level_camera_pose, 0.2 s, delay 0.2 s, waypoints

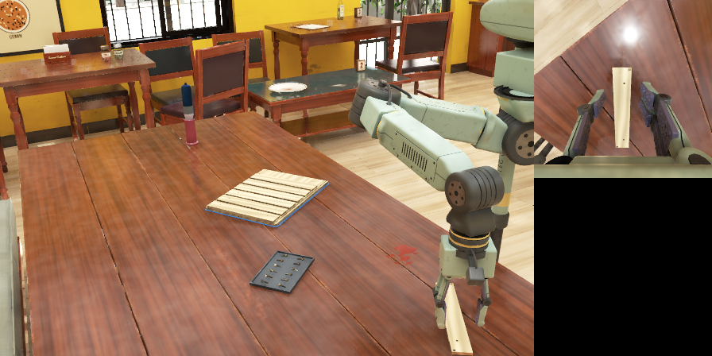R 315 631 823, -1 100 0, -99 0 15, 55. Base. Camera 690, -2 39 92, 100 5 0
R579658456499600500401500515055 B500500500

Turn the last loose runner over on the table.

R578664447499600500401499515050
